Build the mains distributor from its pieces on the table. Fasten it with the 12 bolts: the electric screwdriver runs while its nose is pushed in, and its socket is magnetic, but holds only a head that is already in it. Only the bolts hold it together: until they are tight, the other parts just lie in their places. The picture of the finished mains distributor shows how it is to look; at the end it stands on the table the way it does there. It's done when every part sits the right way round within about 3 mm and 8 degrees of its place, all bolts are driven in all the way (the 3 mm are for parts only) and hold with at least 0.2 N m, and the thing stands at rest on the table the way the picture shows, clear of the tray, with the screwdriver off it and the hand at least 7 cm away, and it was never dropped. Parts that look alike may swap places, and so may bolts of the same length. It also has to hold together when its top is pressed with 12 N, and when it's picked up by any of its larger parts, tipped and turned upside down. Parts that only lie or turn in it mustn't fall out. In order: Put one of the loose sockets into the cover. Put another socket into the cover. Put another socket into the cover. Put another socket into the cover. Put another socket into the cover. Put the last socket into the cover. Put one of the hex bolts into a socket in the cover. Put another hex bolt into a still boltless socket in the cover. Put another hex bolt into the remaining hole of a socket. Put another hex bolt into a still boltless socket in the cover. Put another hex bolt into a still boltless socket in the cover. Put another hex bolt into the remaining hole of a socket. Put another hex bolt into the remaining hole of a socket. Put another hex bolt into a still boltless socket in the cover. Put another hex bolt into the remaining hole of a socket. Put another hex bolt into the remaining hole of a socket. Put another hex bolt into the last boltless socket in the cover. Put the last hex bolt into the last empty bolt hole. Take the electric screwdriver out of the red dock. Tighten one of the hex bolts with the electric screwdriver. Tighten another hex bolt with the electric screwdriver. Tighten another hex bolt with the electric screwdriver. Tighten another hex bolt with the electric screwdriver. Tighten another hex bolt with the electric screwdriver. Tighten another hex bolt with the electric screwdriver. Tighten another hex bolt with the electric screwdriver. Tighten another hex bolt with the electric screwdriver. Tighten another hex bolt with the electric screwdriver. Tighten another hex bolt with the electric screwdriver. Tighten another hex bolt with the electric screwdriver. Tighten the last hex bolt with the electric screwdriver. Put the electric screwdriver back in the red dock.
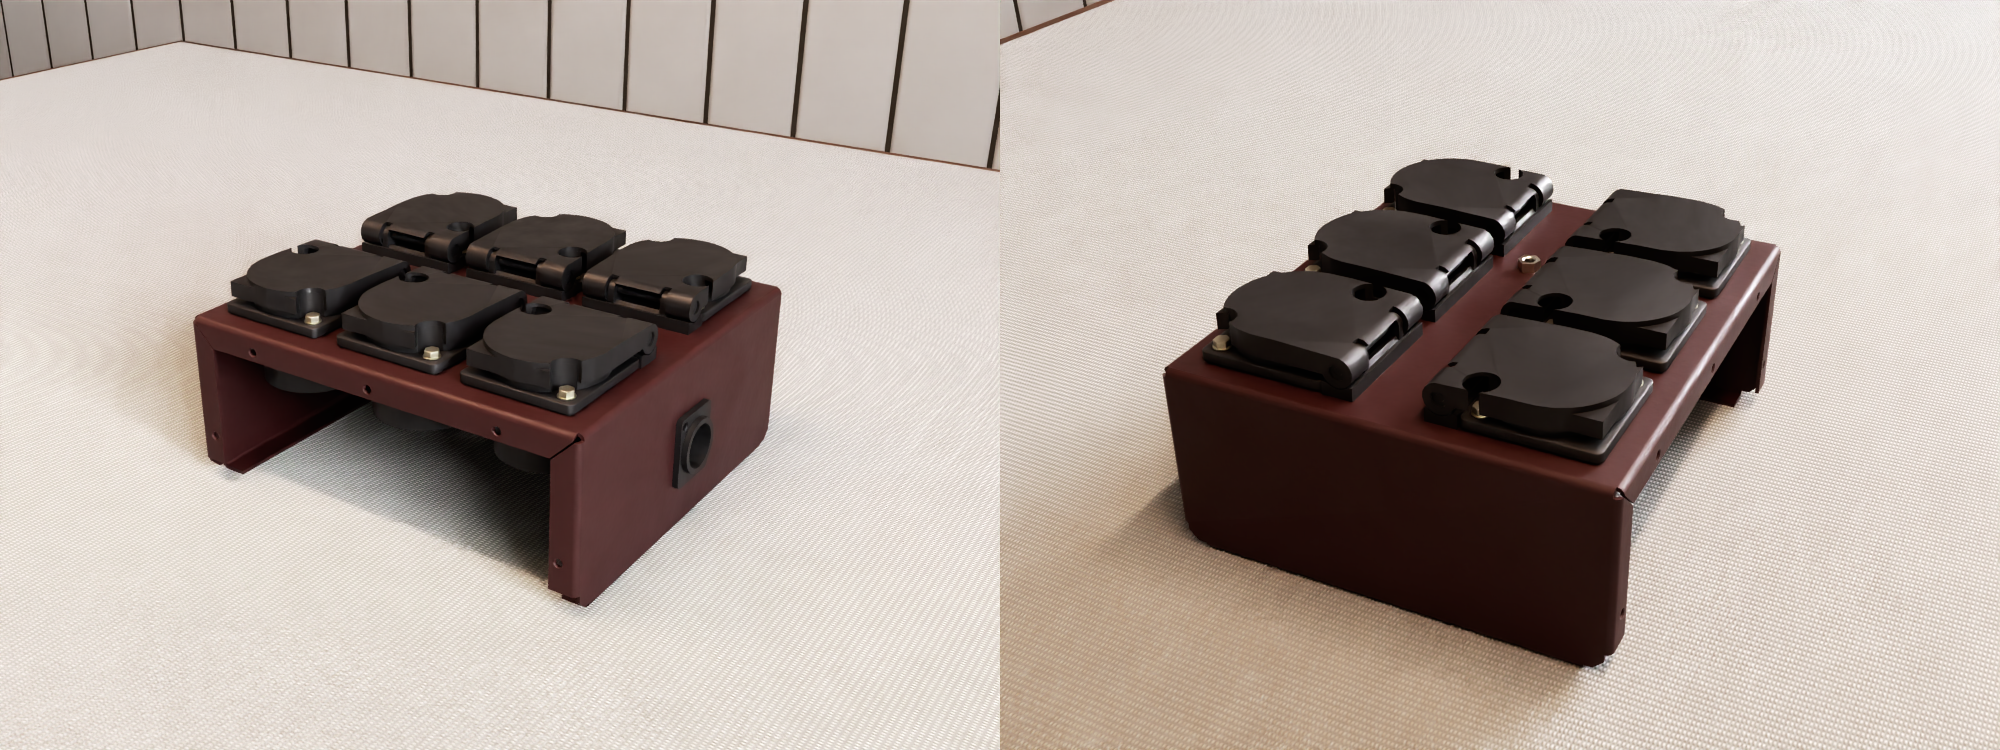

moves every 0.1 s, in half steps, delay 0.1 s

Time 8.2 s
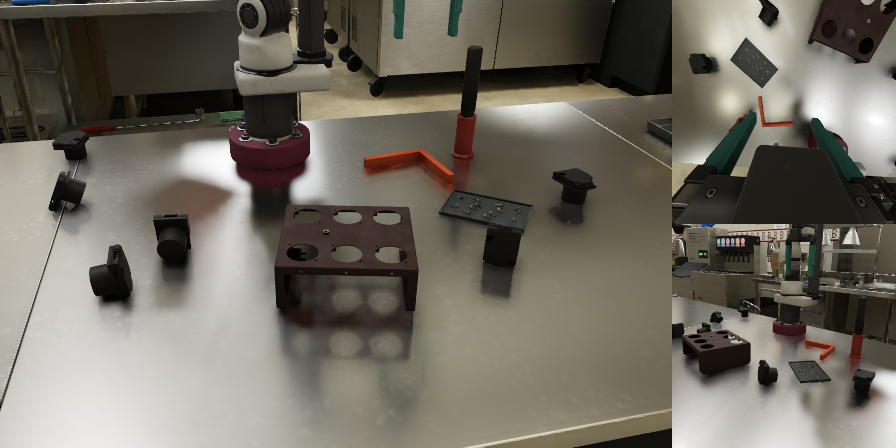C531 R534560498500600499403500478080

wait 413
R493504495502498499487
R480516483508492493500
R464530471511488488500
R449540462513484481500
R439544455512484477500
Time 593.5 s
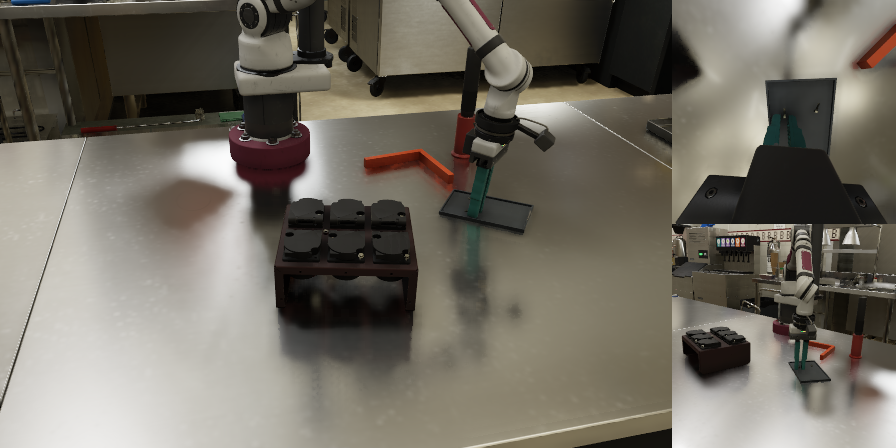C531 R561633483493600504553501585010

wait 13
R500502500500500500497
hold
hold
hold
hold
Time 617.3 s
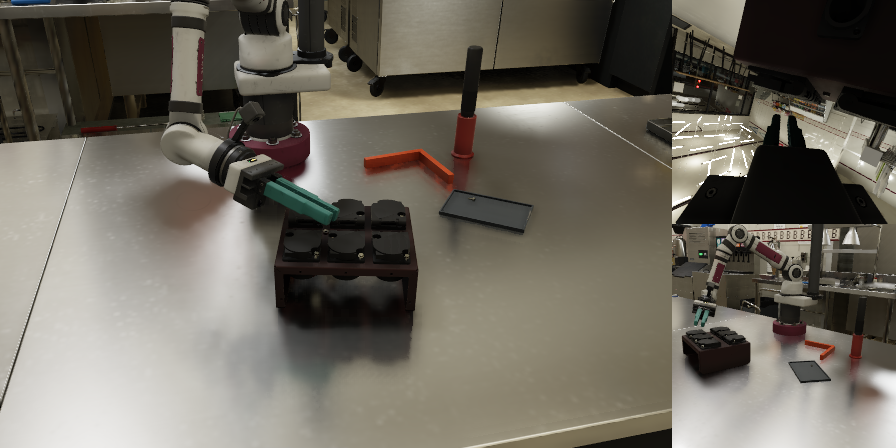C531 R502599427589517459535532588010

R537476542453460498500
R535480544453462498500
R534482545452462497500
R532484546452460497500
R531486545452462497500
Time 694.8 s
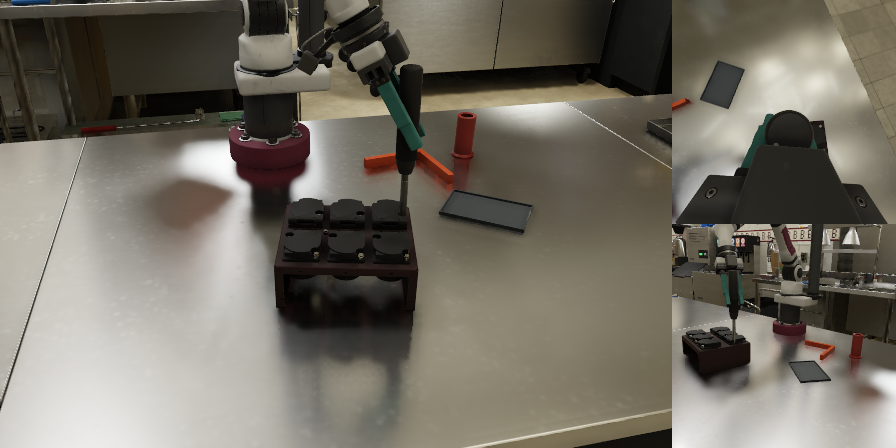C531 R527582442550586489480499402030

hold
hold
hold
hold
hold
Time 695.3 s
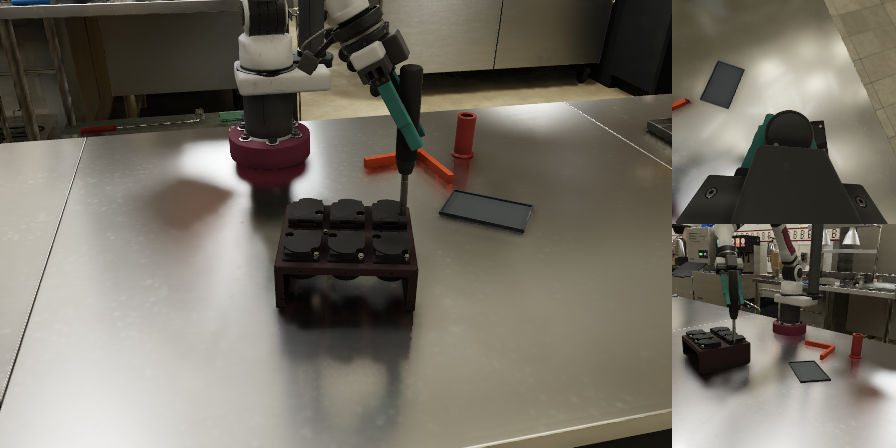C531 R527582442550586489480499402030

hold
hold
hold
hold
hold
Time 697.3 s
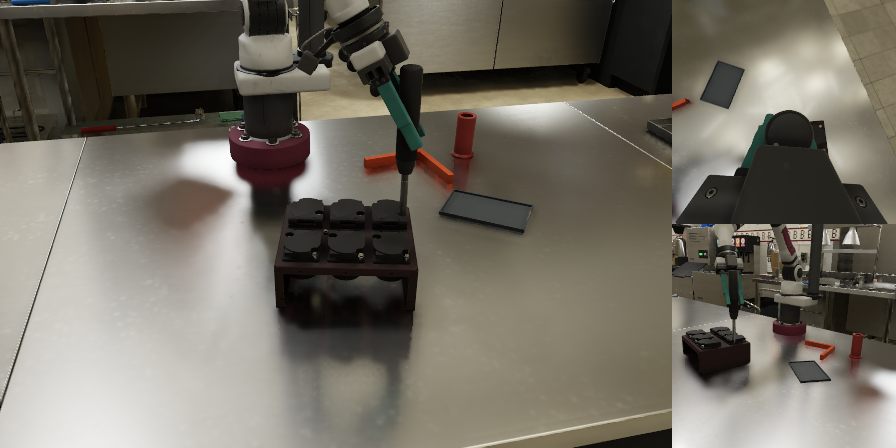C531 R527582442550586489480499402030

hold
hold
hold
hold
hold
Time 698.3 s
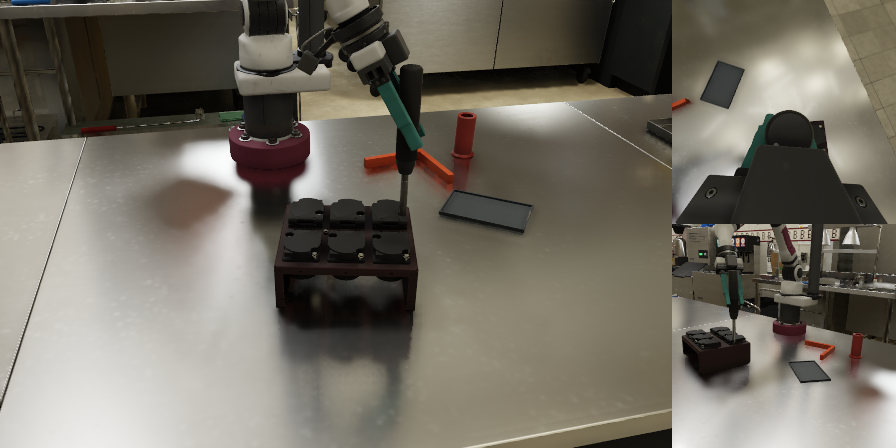C531 R527582442550586489480499402030

hold
hold
hold
hold
hold
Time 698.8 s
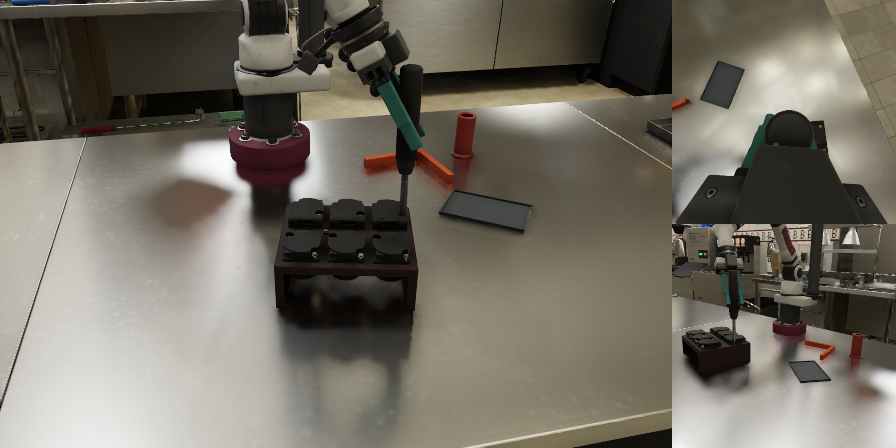C531 R527582442550586489480499402030

hold
hold
hold
hold
hold
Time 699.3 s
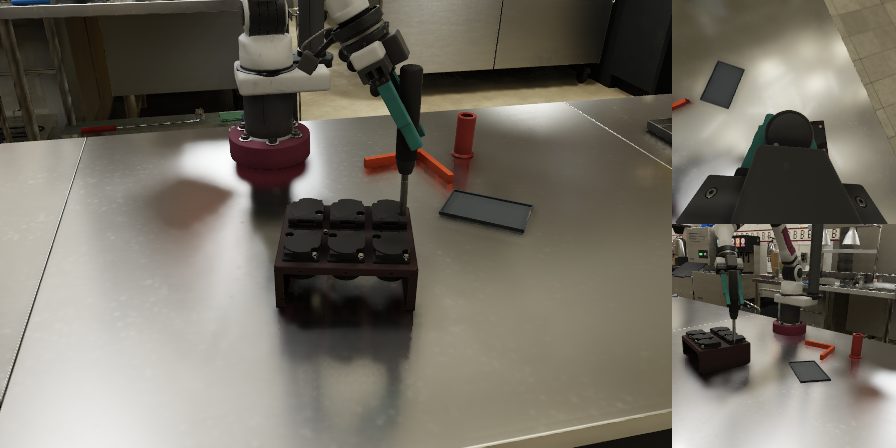C531 R527582442550586489480499402030

hold
hold
hold
hold
hold
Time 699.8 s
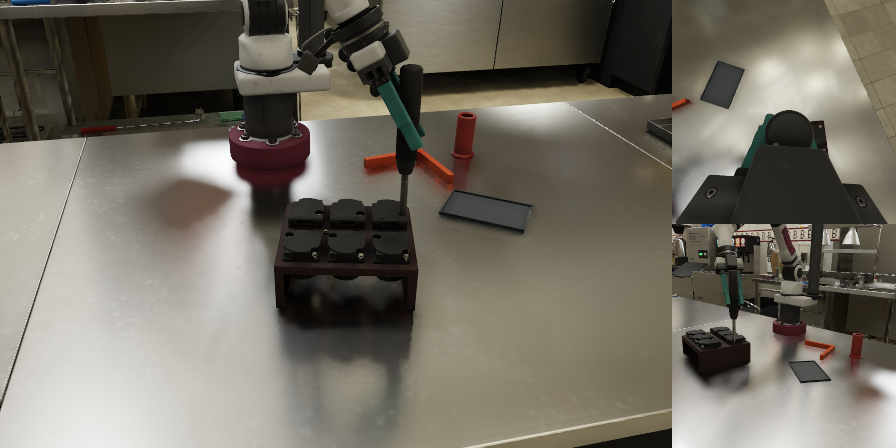C531 R527582442550586489480499402030

hold
hold
hold
hold
hold
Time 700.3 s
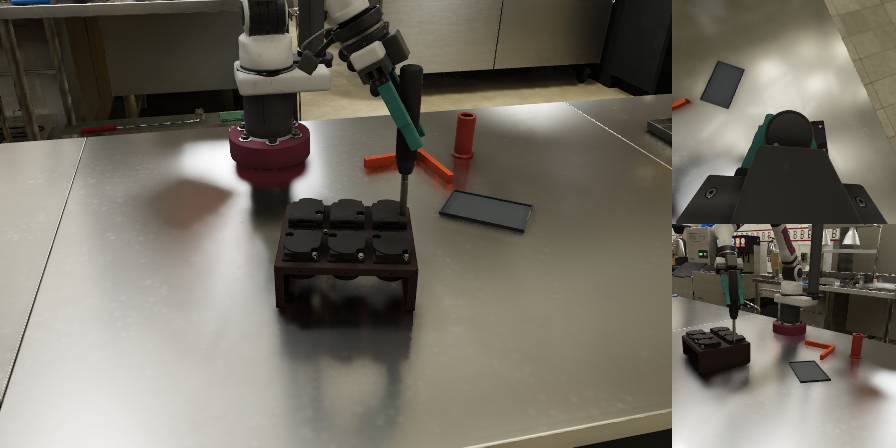C531 R527582442550586489480499402030

hold
hold
hold
hold
hold
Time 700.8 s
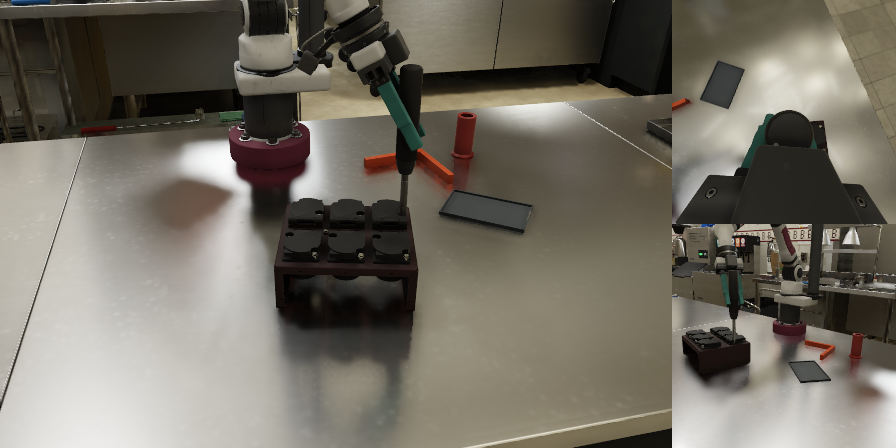C531 R527582442550586489480499402030

hold
hold
hold
hold
hold
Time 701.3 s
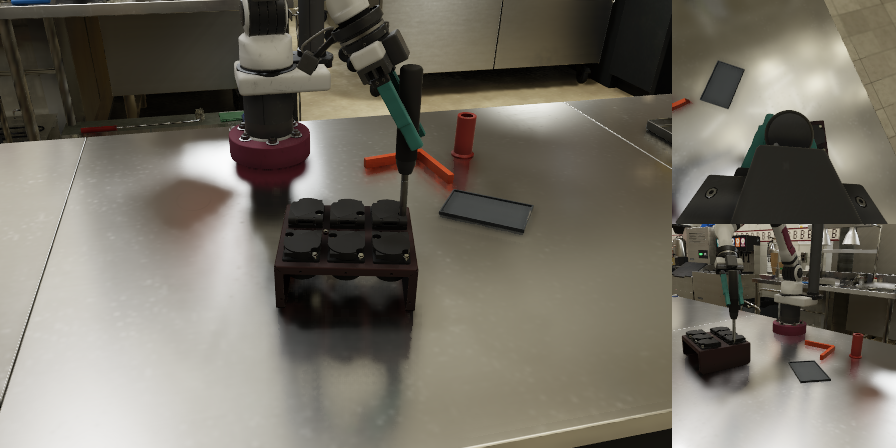C531 R527582442550586489480499402030

hold
hold
hold
hold
hold
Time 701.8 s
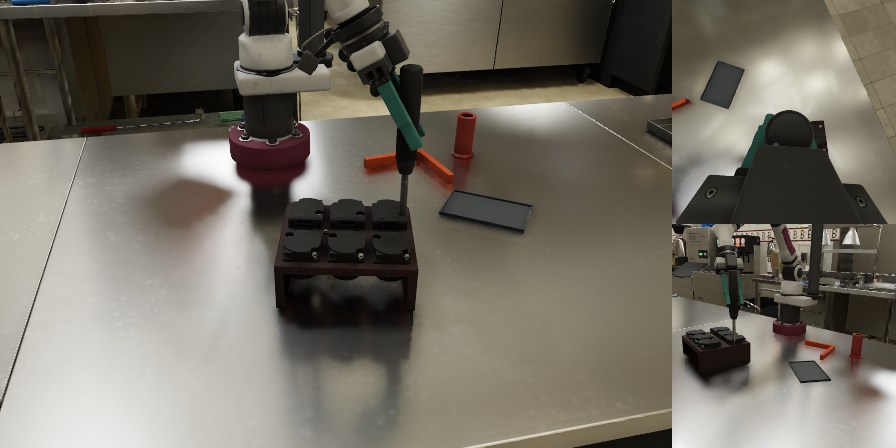C531 R527582442550586489480499402030

hold
hold
hold
hold
hold
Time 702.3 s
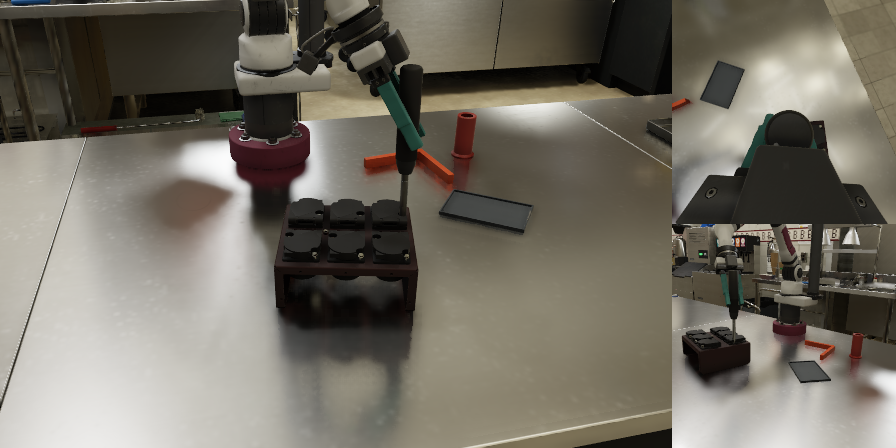C531 R527582442550586489480499402030

hold
hold
hold
hold
hold
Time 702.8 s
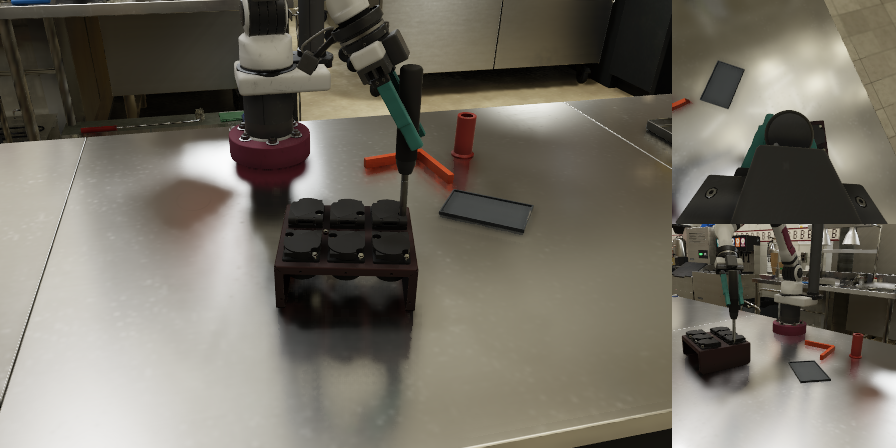C531 R527582442550586489480499402030

hold
hold
hold
hold
hold
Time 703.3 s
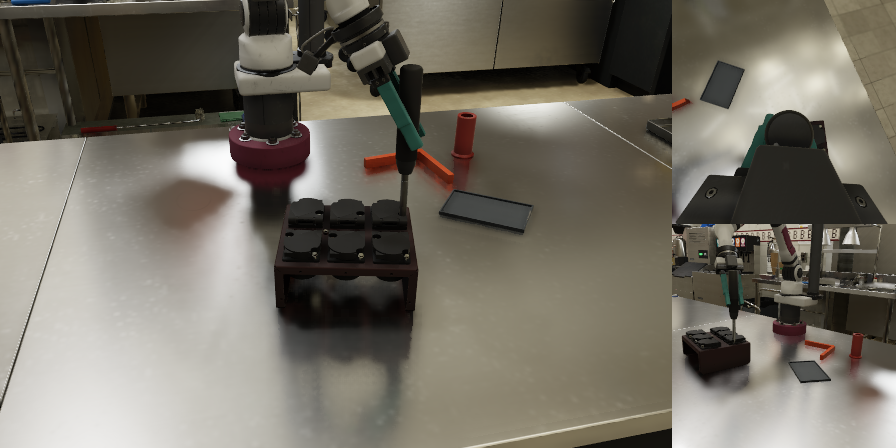C531 R527582442550586489480499402030

hold
hold
hold
hold
hold
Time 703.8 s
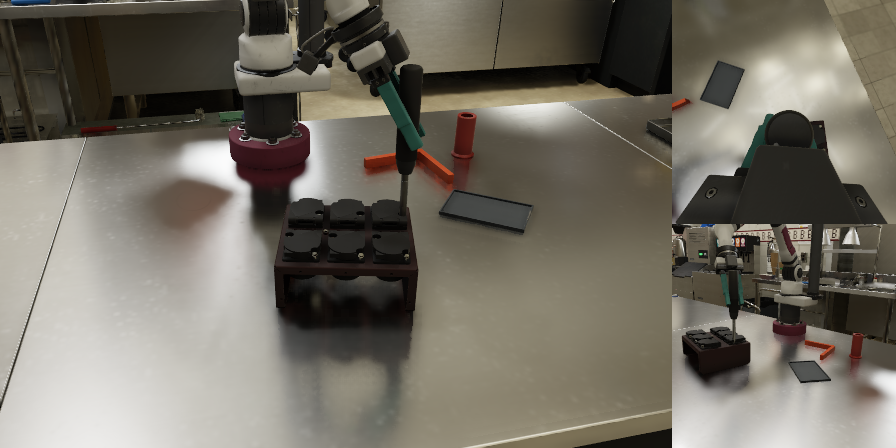C531 R527582442550586489480499402030

hold
hold
hold
hold
hold
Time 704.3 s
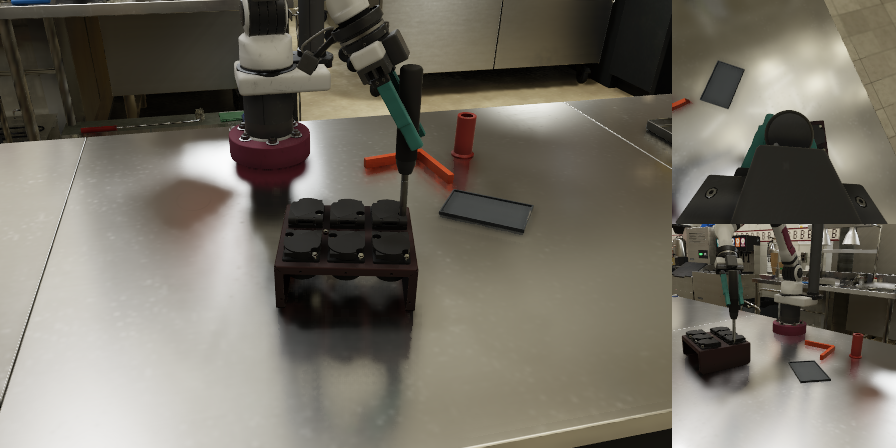C531 R527582442550586489480499402030

hold
hold
hold
hold
hold
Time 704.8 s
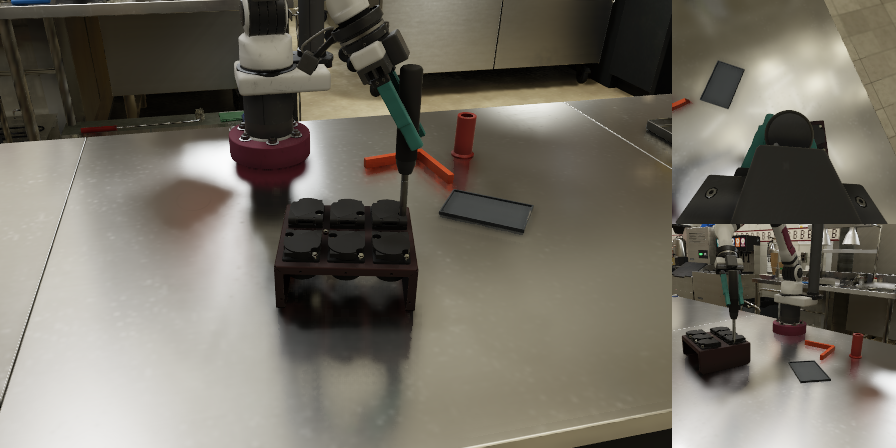C531 R527582442550586489480499402030

hold
hold
hold
hold
hold
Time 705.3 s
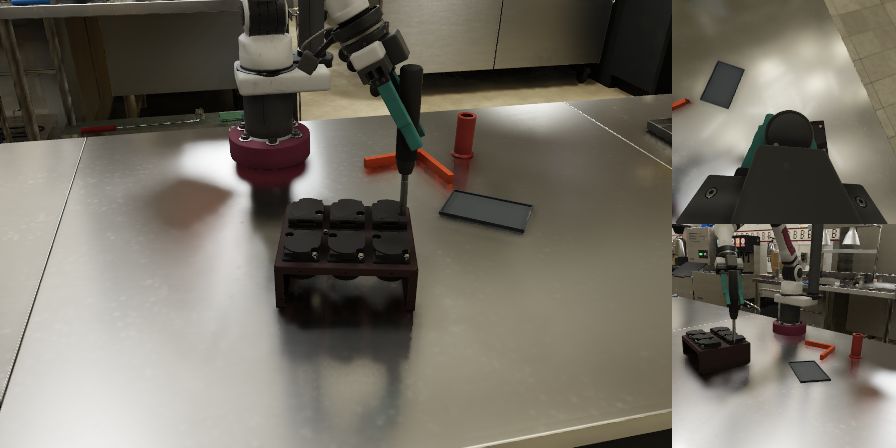C531 R527582442550586489480499402030

hold
hold
hold
hold
hold
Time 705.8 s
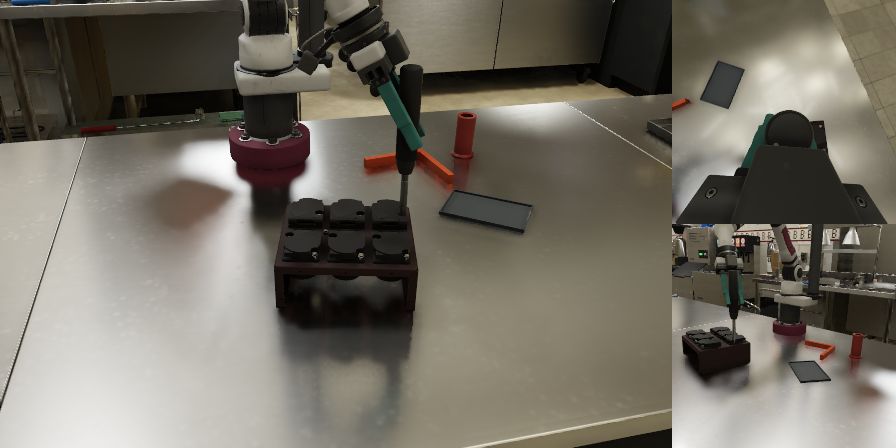C531 R527582442550586489480499402030

hold
hold
hold
hold
hold
